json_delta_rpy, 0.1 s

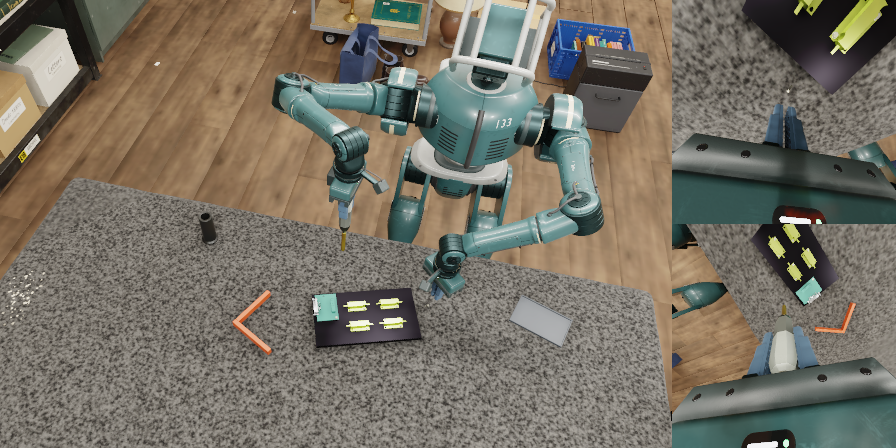R 437 -273 349, -1 0 -100, 99 -16 -1, 27. L 429 -9 58, 0 -1 -100, -71 -71 0, 5. Base. Camera 1270 -137 1359, -61 -12 -79, -23 97 3

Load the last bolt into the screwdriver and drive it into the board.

{"right": {"grip": 0.00}, "left": {"rotation": {"roll": 0.0, "pitch": 0.0, "yaw": -0.5}, "grip": 0.07}}
